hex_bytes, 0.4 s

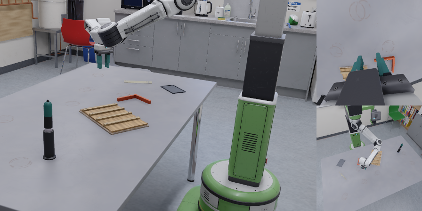R -272 506 2000, 1 100 0, 73 -1 69, 40. Base. Camera 682, 2 34 94, 100 -7 0

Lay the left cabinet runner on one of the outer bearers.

941C248EF7F680B5419D6800800800
